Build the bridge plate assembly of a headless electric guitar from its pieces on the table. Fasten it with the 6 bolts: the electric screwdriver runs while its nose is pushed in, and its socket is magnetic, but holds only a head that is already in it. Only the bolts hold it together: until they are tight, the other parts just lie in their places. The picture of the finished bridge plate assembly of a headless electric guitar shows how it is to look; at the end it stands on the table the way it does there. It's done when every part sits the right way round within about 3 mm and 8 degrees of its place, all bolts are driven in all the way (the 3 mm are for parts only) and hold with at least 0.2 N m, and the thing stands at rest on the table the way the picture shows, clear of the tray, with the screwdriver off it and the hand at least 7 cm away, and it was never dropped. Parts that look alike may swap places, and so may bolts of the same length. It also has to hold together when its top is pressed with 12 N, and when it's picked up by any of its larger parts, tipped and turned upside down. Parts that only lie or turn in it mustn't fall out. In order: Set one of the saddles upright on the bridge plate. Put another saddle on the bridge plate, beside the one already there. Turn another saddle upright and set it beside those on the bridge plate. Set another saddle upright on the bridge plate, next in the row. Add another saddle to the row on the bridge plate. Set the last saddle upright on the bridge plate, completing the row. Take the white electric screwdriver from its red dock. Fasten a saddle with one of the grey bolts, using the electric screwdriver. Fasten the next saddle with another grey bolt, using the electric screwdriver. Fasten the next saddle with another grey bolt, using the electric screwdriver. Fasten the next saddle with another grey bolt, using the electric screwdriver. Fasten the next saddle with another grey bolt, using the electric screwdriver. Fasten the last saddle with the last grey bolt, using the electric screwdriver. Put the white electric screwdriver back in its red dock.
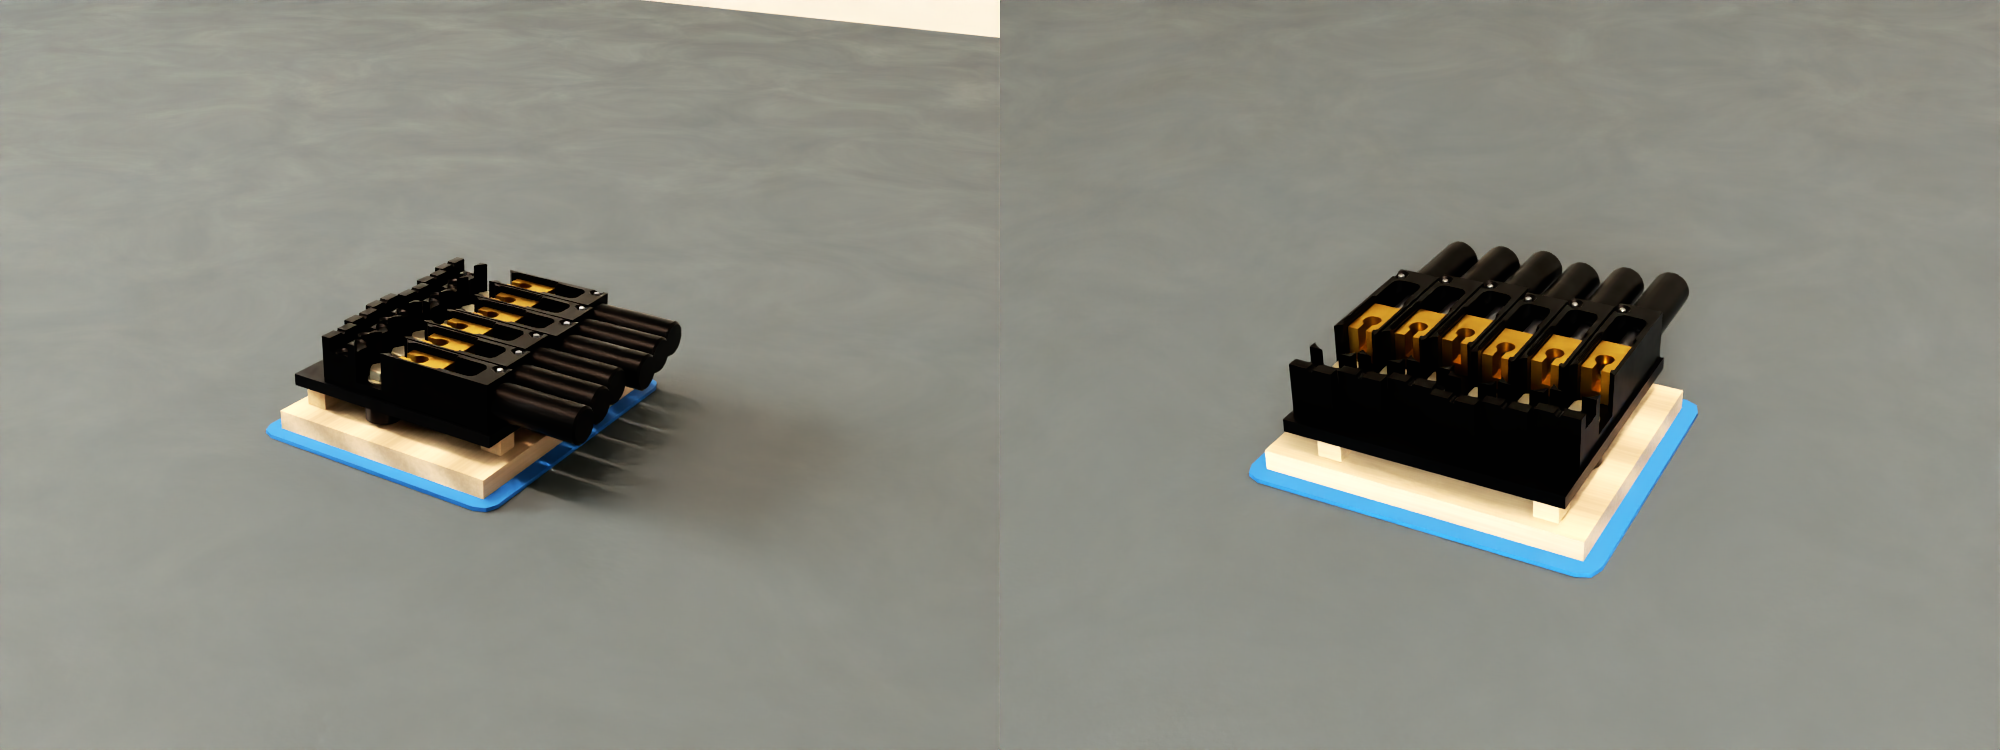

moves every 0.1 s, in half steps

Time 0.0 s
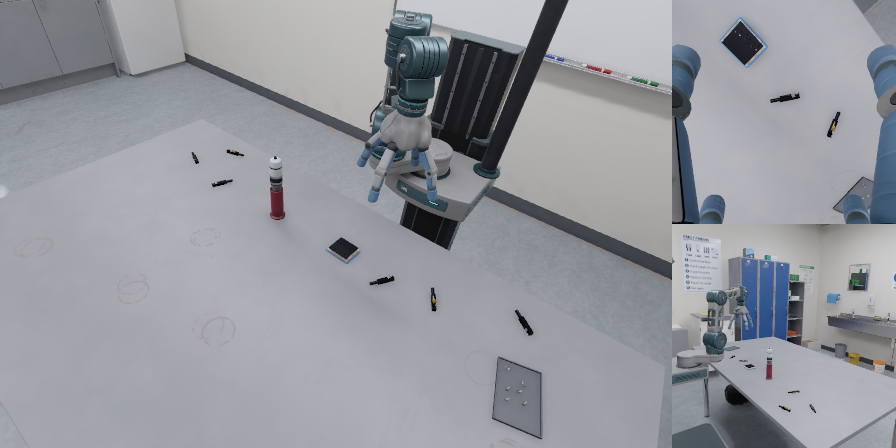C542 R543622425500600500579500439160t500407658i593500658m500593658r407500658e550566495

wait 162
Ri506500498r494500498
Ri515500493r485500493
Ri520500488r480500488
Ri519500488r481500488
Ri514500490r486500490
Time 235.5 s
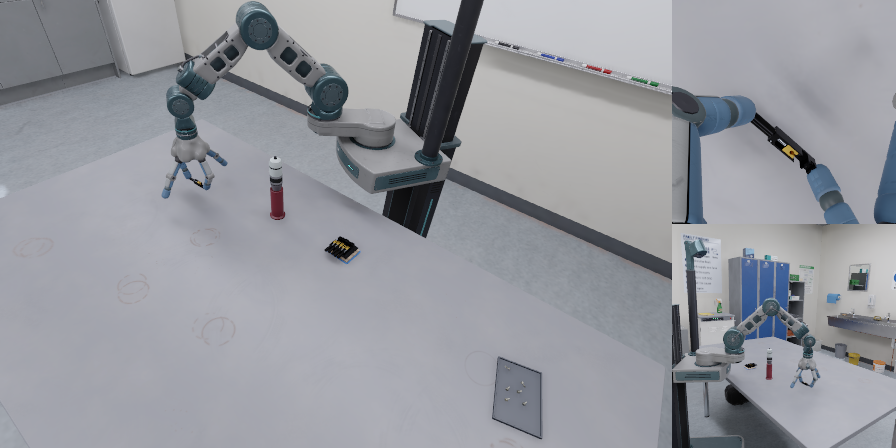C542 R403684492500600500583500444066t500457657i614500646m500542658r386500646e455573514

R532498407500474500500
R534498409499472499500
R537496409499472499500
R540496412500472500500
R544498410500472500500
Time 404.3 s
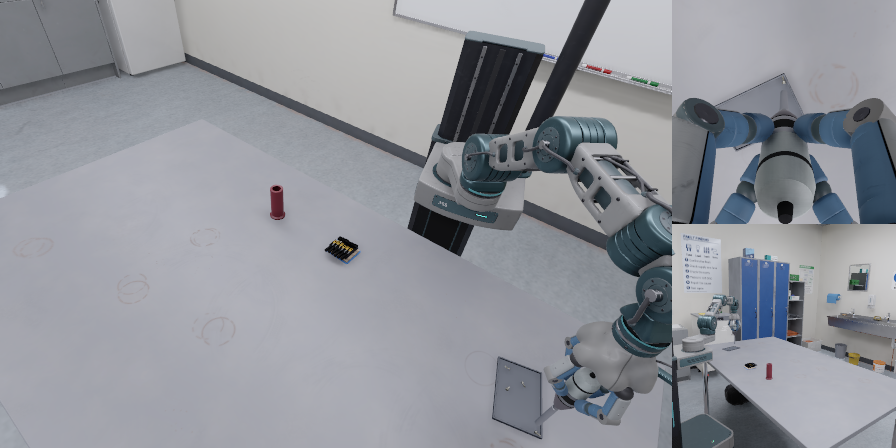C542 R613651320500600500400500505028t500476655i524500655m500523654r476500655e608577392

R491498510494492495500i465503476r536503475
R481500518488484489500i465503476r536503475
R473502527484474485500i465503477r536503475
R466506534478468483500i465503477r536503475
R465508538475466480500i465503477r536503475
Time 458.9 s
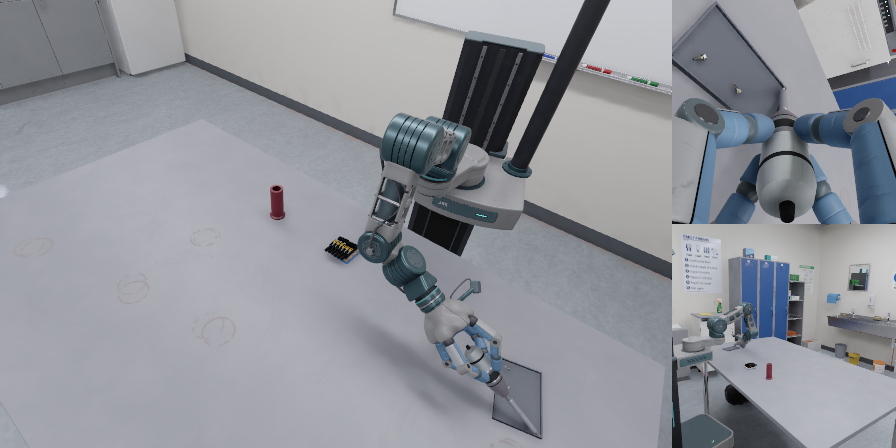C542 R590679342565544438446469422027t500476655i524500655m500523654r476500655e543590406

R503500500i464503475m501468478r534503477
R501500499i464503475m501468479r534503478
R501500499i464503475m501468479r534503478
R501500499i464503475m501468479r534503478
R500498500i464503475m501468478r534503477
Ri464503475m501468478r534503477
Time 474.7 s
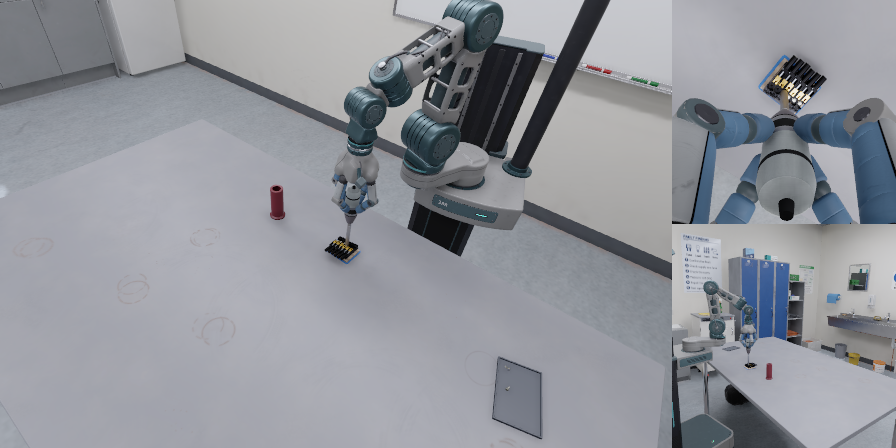C542 R522654438500600500428500570027t500476655i524500655m500523654r477500654e576551469

R501504501i466501477m501469480r534501477
R500504500i466501477m501469480r534501477
Ri466501477m501469480r534501477
R500498500i466501477m501469480r534501477
Ri466501477m501469480r534501477
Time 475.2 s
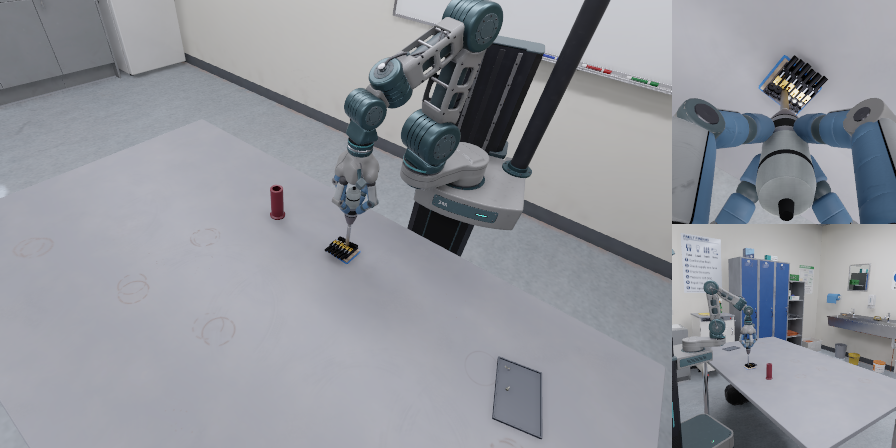C542 R522654438500600500428500570027t500476655i524500655m500523654r477500654e576551469

Ri466501477m501469480r534501477
Ri466501477m501469480r534501477
Ri466501477m501469480r534501477
Ri466501477m501469480r534501477
Ri466501477m501469480r534501477
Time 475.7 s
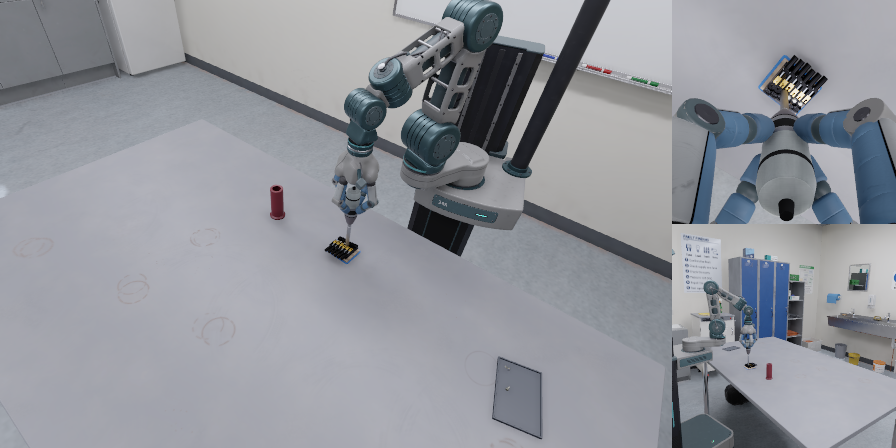C542 R522654438500600499428500570027t500476655i524500655m500523654r477500654e576551469

Ri466501477m501469480r534501477
Ri466501477m501469480r534501477
Ri466501477m501469480r534501477
R500500500i466501477m501469480r534501477
R500502500i466501477m501469480r534501477
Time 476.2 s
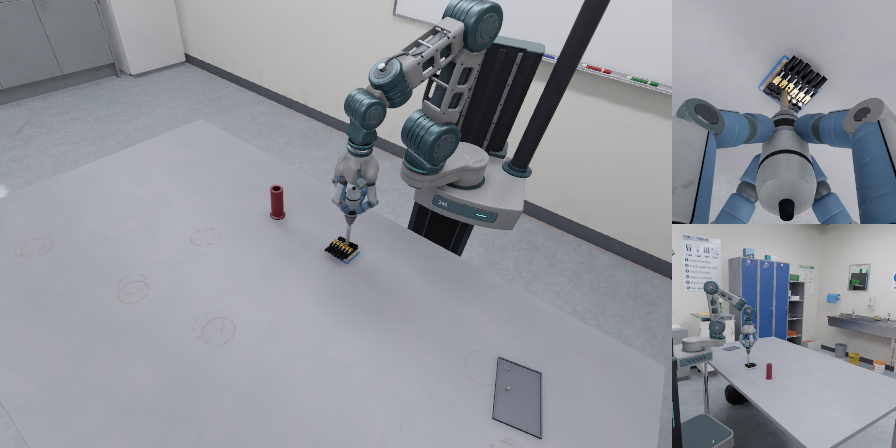C542 R522654438500600499428500570027t500476655i524500655m500523654r477500654e576551469

R500504500i466501477m501469480r534501477
R500508500i466501477m501469480r534501477
Ri466501477m501469480r534501477
R501506501i466501477m501469480r534501477
Ri466501477m501469480r534501477
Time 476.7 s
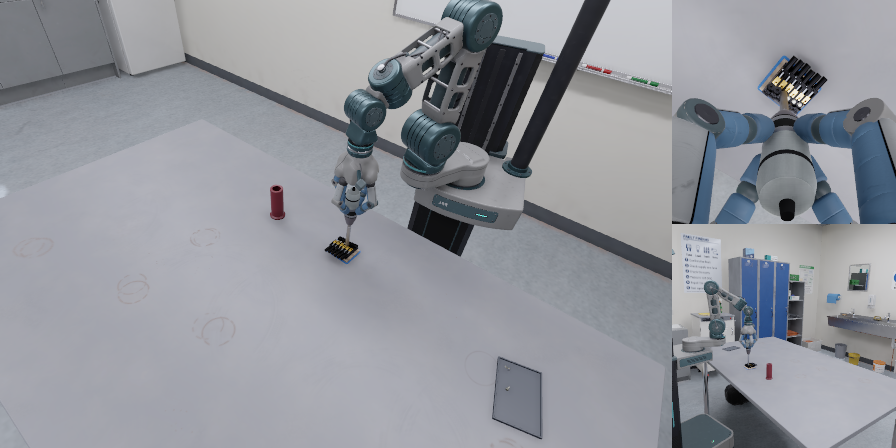C542 R522655438500600499428500570027t500476655i524500655m500523654r477500654e575551469

Ri466501477m501469480r534501477
Ri466501477m501469480r534501477
Ri466501477m501469480r534501477
Ri466501477m501469480r534501477
Ri466501477m501469480r534501477
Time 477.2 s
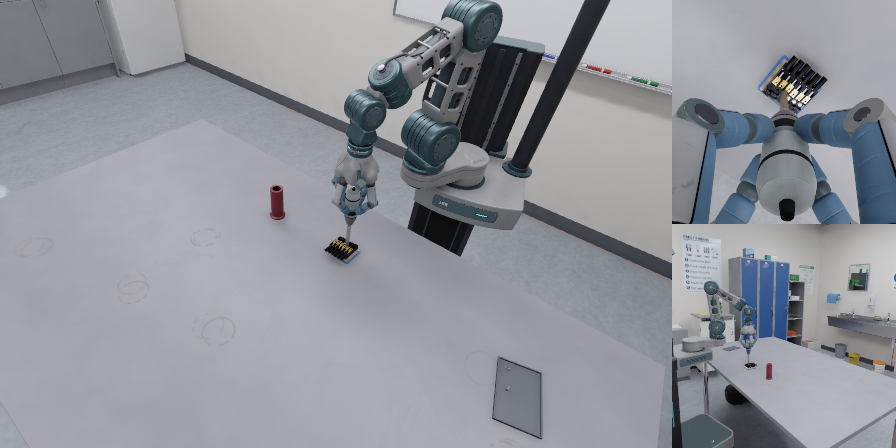C542 R522655438500600499428500570027t500476655i524500655m500523654r477500654e575551469

Ri466501477m501469480r534501477
Ri466501477m501469480r534501477
R500506500i466501477m501469480r534501477
Ri466501477m501469480r534501477
Ri466501477m501469480r534501477
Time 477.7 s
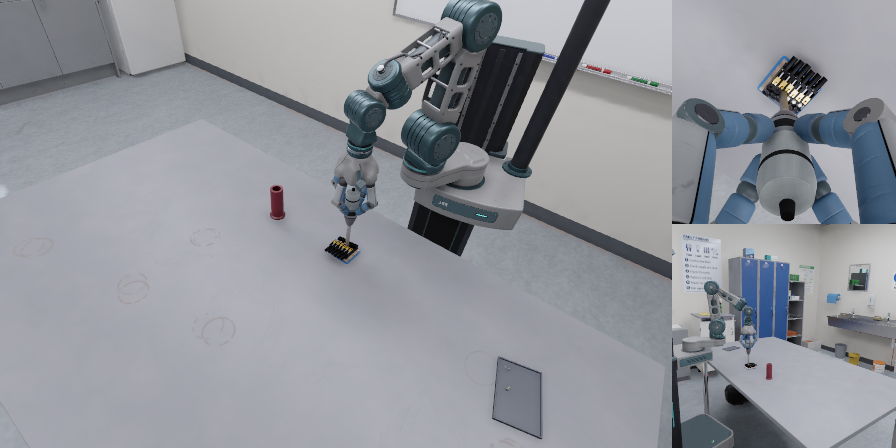C542 R522655438500600499428500570027t500476655i524500655m500523654r477500654e575551468

Ri466501477m501469480r534501477
Ri466501477m501469480r534501477
Ri466501477m501469480r534501477
Ri466501477m501469480r534501477
Ri466501477m501469480r534501477
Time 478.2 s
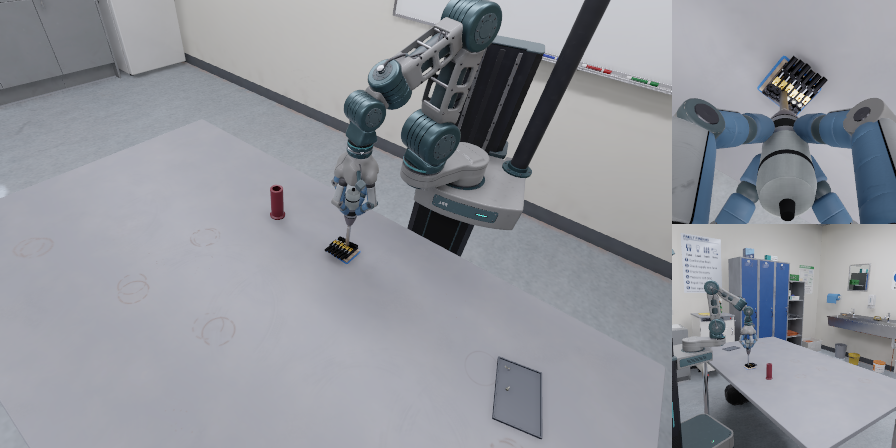C542 R522655438500600499428500570027t500476655i524500655m500523654r477500654e575551468

R501506501i466501477m501469480r534501477
Ri466501477m501469480r534501477
Ri466501477m501469480r534501477
Ri466501477m501469480r534501477
Ri466501477m501469480r534501477
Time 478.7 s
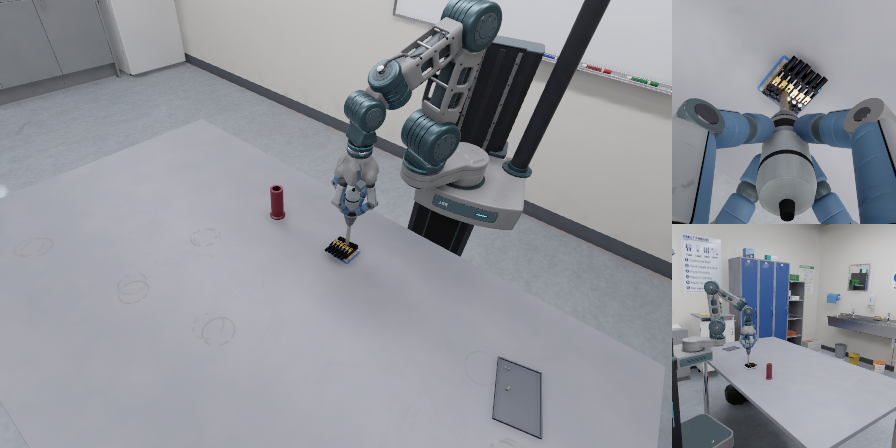C542 R522656438500600499428500570027t500476655i524500655m500523654r477500654e575551468

Ri466501477m501469480r534501477
Ri466501477m501469480r534501477
Ri466501477m501469480r534501477
Ri466501477m501469480r534501477
R500506500i466501477m501469480r534501477
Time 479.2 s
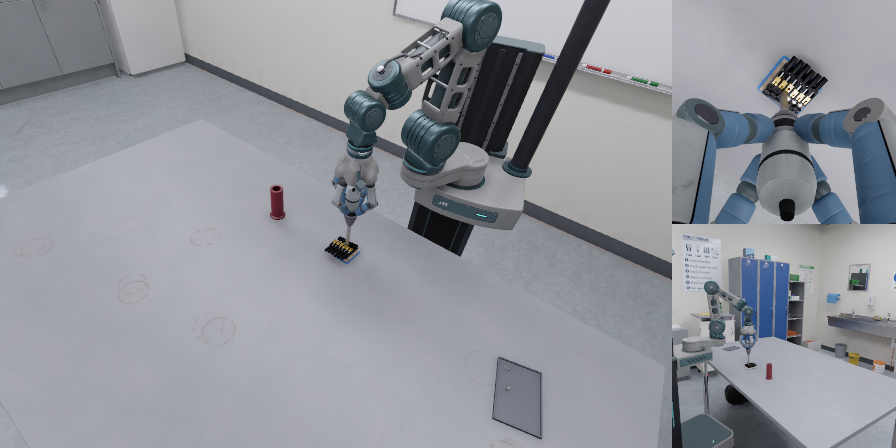C542 R522656438500600499428500570027t500476655i524500655m500523654r477500654e575551468

Ri466501477m501469480
Rm501469480
Rm501469480
Rm501469480
Rm501469480
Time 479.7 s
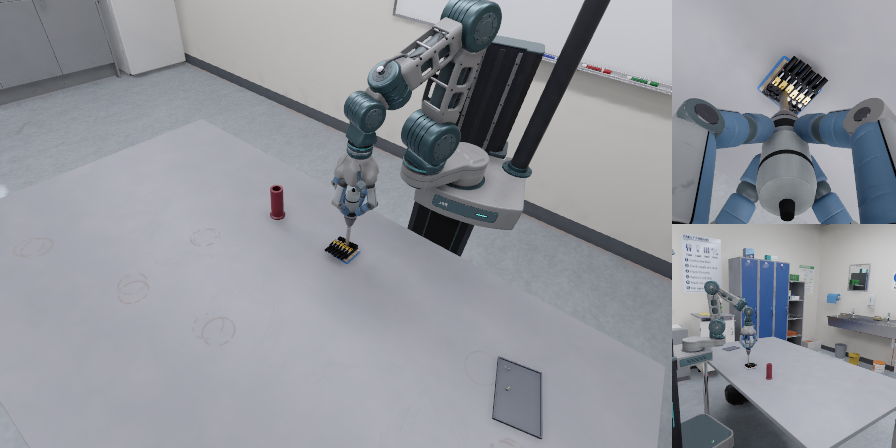C542 R522656438500600499428500569027t500476655i524500655m500523654r477500654e575551468

R501506499m501469480
Rm501469480
Rm501469480
Rm501469480
Rm501469480
